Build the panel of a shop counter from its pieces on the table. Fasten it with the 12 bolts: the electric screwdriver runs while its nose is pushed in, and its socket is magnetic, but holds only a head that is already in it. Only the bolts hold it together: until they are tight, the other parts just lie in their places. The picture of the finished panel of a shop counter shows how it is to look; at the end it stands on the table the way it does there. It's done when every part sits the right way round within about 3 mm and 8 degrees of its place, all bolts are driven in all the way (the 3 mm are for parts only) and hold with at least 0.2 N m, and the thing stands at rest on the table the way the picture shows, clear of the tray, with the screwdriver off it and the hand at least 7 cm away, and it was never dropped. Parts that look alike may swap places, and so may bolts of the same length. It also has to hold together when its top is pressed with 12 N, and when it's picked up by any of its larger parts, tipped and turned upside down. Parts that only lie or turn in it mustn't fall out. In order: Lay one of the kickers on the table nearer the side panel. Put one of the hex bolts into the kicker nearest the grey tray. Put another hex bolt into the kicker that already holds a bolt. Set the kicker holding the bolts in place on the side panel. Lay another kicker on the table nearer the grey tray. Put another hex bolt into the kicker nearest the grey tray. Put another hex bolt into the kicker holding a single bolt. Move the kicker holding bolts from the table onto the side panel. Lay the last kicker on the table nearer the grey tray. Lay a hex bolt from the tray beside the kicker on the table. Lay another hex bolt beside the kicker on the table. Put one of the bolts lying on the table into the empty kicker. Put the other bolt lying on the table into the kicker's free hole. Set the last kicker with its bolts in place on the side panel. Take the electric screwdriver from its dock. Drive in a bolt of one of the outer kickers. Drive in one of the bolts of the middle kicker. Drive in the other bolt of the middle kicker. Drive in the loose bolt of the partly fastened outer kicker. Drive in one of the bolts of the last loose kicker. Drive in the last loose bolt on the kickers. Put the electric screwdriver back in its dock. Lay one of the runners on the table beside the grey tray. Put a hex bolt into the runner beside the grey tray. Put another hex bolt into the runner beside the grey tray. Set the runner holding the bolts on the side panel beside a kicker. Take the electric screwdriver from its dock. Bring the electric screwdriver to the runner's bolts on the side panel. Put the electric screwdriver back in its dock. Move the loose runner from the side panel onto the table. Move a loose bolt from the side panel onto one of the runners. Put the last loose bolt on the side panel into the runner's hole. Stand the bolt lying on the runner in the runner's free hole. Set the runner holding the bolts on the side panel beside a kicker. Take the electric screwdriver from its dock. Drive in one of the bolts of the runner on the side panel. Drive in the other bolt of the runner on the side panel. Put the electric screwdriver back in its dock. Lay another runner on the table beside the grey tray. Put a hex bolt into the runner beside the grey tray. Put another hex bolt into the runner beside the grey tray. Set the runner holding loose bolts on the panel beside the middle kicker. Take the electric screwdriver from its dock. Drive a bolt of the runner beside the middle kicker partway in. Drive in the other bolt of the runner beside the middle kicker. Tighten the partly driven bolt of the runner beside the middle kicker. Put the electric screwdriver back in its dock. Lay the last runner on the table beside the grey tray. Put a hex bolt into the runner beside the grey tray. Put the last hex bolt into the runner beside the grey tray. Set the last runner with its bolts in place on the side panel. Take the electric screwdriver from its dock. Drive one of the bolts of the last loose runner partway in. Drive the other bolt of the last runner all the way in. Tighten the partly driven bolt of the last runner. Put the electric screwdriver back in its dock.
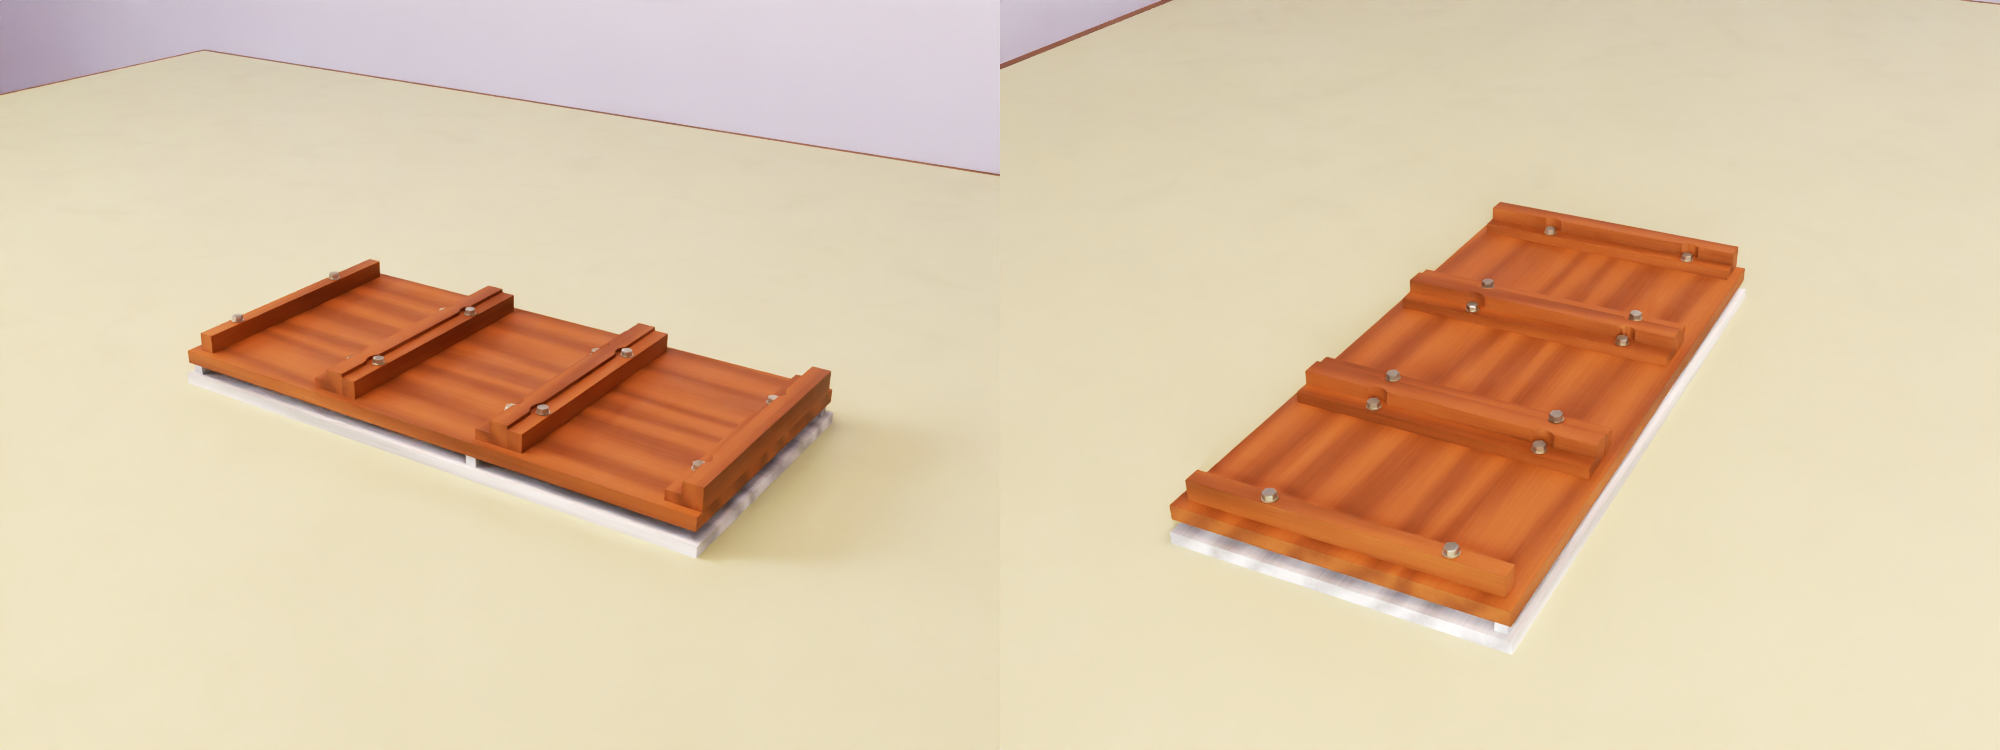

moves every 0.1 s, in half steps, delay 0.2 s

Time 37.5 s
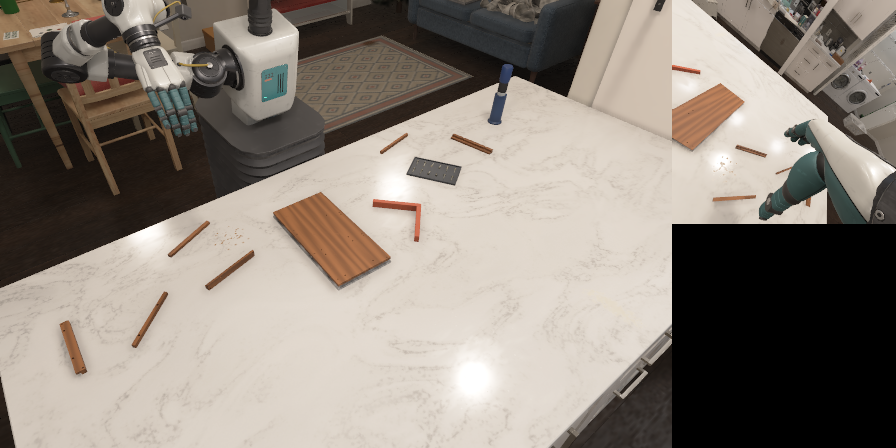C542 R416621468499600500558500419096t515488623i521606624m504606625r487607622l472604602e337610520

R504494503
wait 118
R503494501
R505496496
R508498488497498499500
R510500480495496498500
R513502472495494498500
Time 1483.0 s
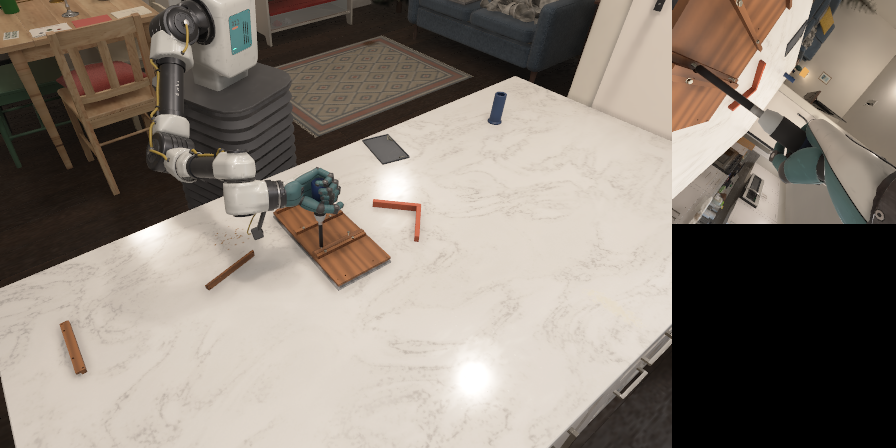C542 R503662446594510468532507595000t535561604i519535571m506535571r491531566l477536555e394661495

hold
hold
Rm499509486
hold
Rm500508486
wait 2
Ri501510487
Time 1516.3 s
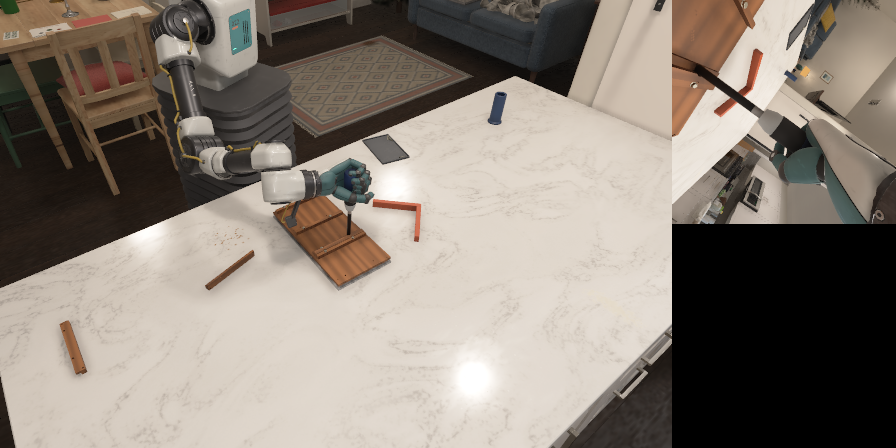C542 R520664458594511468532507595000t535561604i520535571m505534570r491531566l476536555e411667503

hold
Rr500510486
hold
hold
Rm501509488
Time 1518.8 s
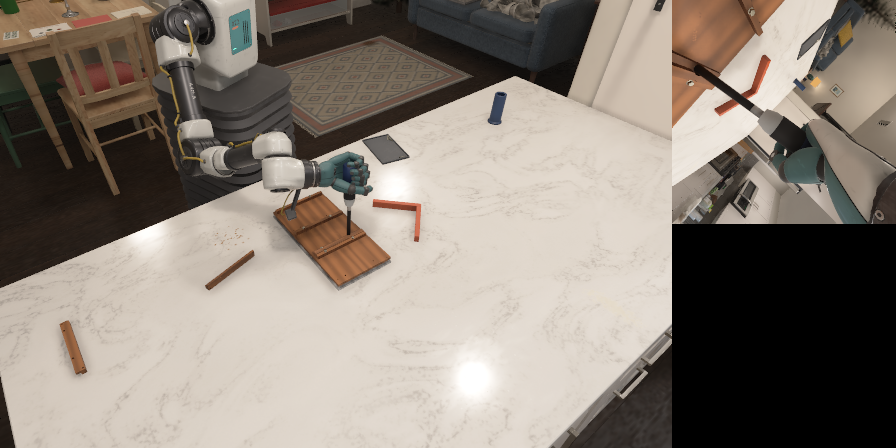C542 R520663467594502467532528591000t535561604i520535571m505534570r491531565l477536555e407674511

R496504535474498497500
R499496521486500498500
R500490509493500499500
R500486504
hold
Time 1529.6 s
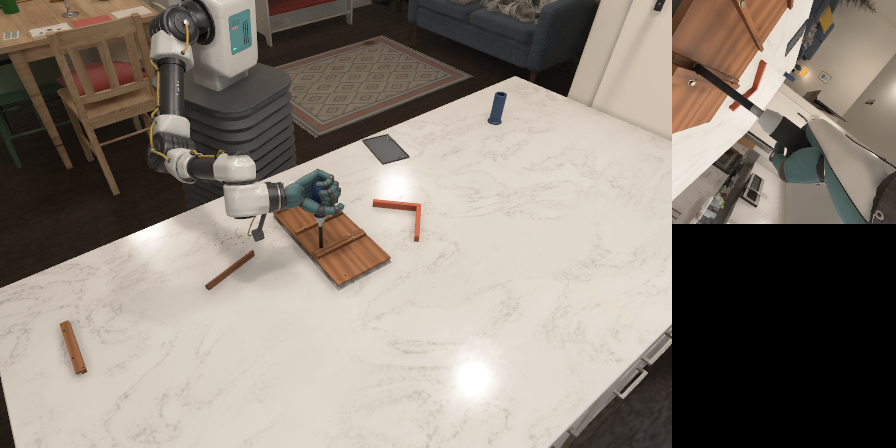C542 R503663446594510467532507595000t535561604i520535571m506534570r491531566l476538554e395661495

R501504502
R503506501
Rm500510488
R501506502
hold
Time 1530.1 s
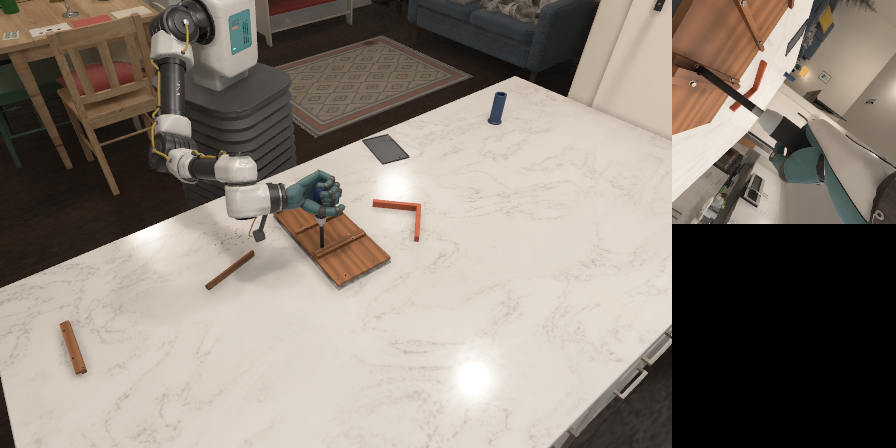C542 R504664446594511467532506595000t535561604i520535571m506534570r491531566l476537554e396661495

hold
R499504503
R501506502m499509488l503500500
hold
R500506504
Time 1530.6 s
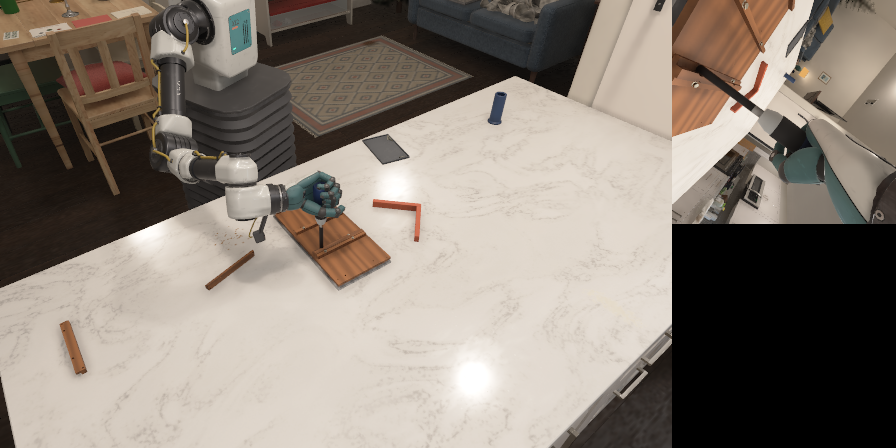C542 R504664446594511468532506595000t535561604i520535571m506534570r491531566l476537554e396661495

R499506503
hold
Rr498510487
hold
hold
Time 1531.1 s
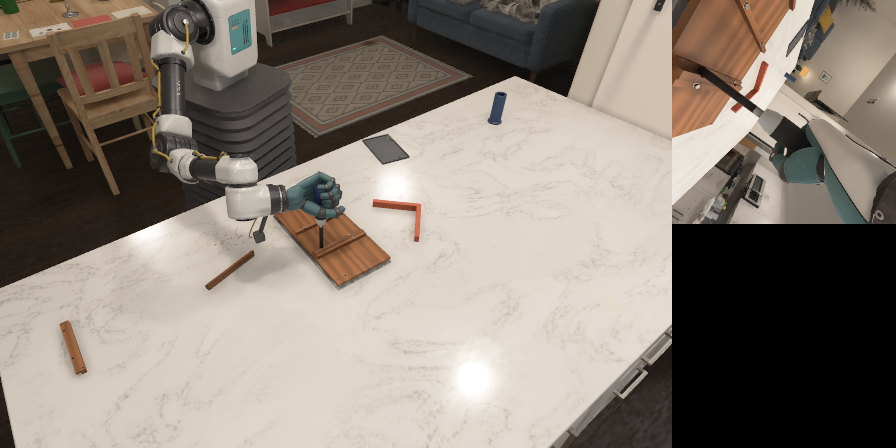C542 R504664446594511468532506595000t535561604i520535571m505534570r491531566l476537554e396661495

Rr499510487
Rm500509488
hold
hold
Rl504501501
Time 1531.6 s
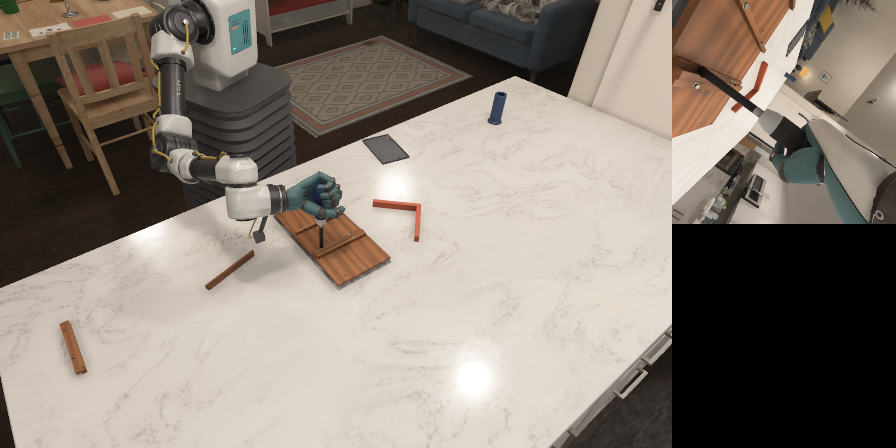C542 R504664446594511467532506595000t535561604i520535571m505534570r491531566l476537554e396661495

R501502502
R501498502i501509487
R501498502r500510486
R501498502m501509488
hold
hold
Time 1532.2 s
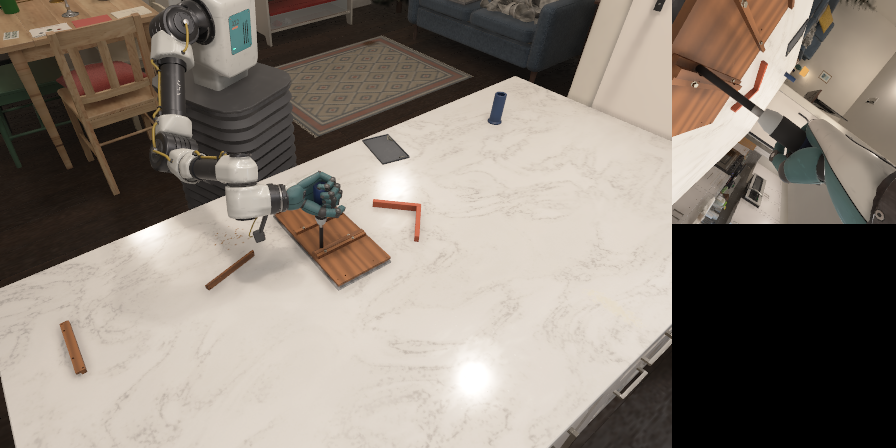C542 R504664446594511467532506595000t535561604i520535571m506534570r491531566l476537554e396661495

R499504503l503501501
R498506505m500509488
R498508505
Rr499510486
hold
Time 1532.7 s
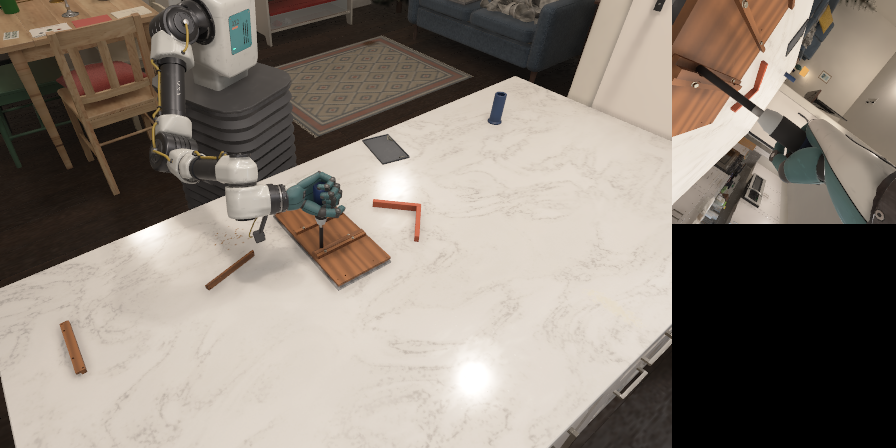C542 R503664446594511468532506595000t535561604i520535571m506534571r491531566l476537555e396661495

R499506503m499509487
hold
hold
hold
hold
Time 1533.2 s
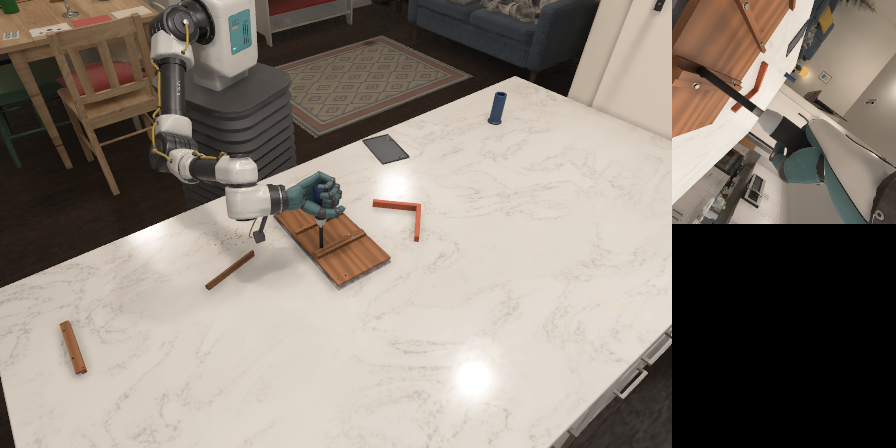C542 R503664446594511468532506595000t535561604i520535571m505534570r491531566l476537554e396661495

hold
hold
hold
hold
Rl503500501
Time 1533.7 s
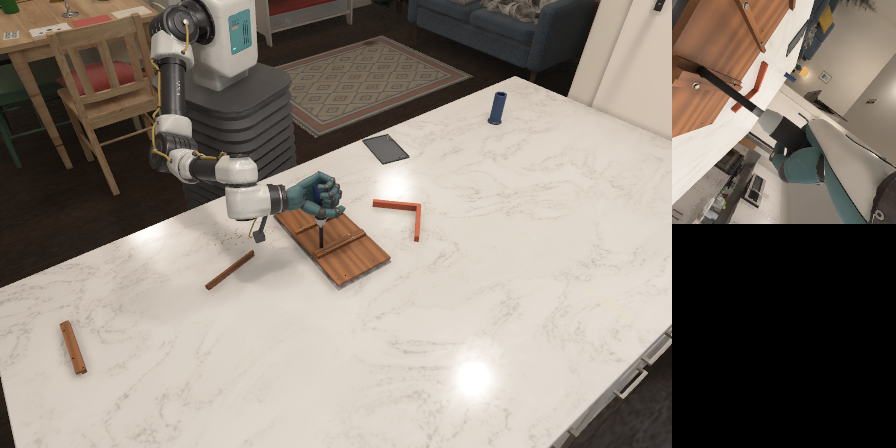C542 R503664446594511467532506595000t535561604i519535571m505534570r491531566l476537554e396661495

hold
Rr499510486
Rm500510488
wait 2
R500502504496500497500
R502498510493500499500
R508498523485500505500r499510487
R514500535476498509500
R521506545467498513500i502509486m501510488
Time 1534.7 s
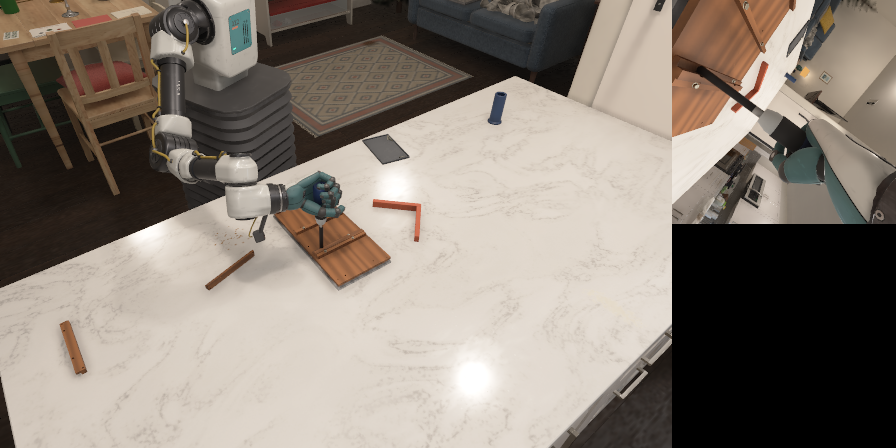C542 R504664447594511467532511594000t535561604i519535571m505534570r491531565l476537554e396662496

R524510551463500515500
R524512551461500516500
R520512544465500514500
R513508532474500510500m500510488
R507500519483500506500
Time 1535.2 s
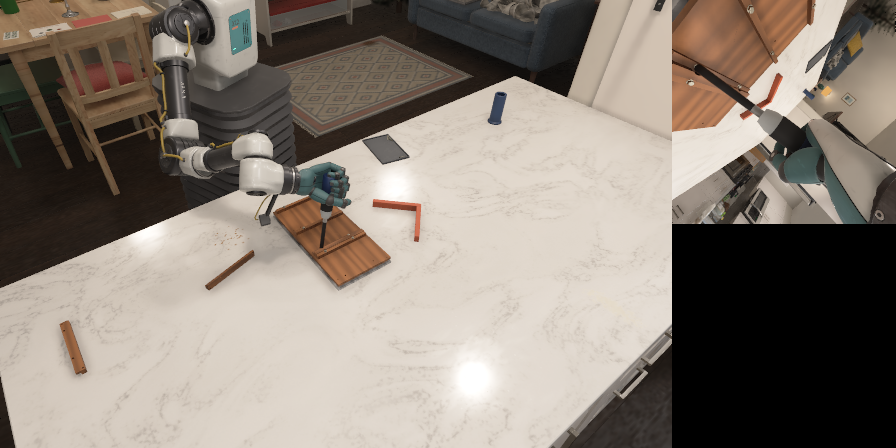C542 R509666457593514465528538588000t535561604i520535571m506534570r491531565l476537554e401669504

R502492510490500502500
R501488506
Rl503501501
Ri501509487m499510488
hold
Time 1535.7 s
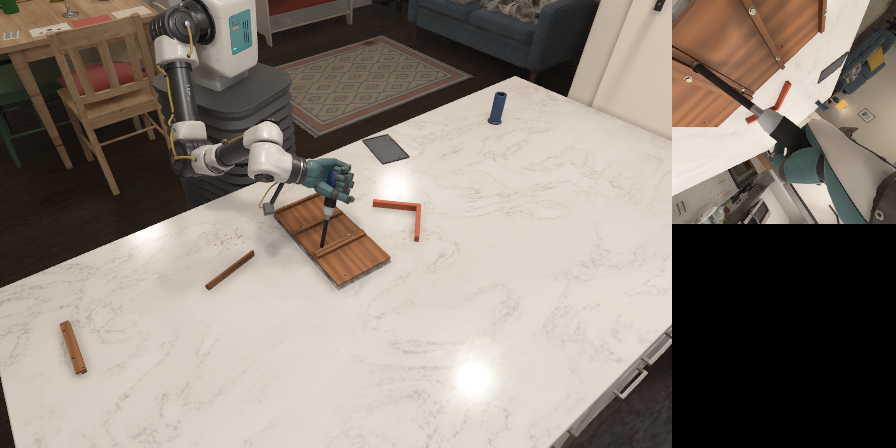C542 R510666460592514463527548584000t535561604i520535571m506534570r491531565l477537554e403671506

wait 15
Rl502500501
hold
hold
Rm500510489
Rl503501501
hold
hold
Ri501509487
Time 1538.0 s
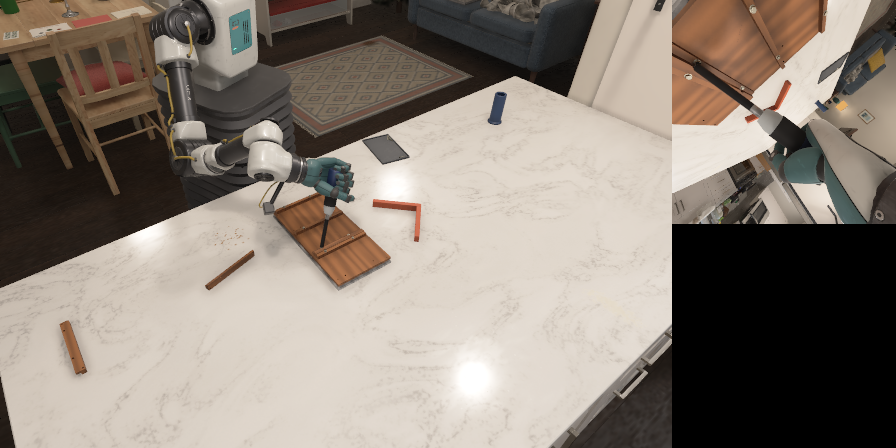C542 R510666460592513463527548584000t535561604i520535571m506534570r491531565l476537554e403671506

hold
hold
hold
Rm500510488
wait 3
Rl503500500
hold
R501492502
R502488504
R504480505502500499500
R507468510507498497500
R509454515514496496500
R513438523523496492500
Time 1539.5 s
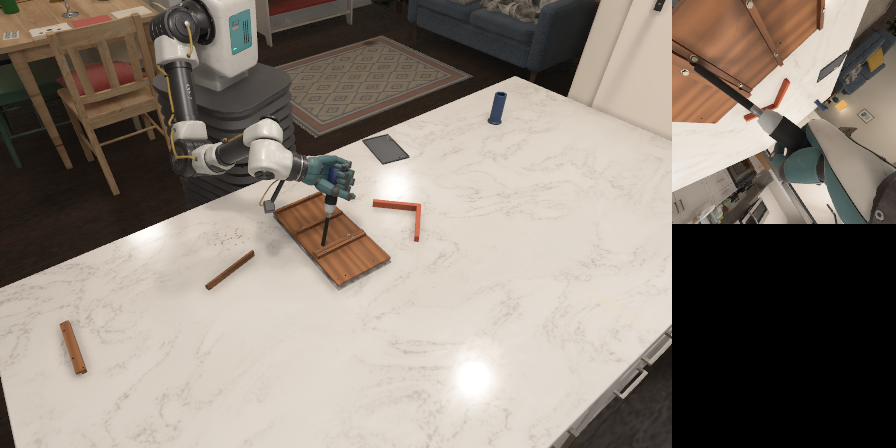C542 R511663461592513464527546584000t535561604i520535571m506534570r491531565l476537554e404671506

R518426529527496487500
R524424533533494485500
R527428534533494485500
R526436532532494487500r499510488
R522444529527494487500
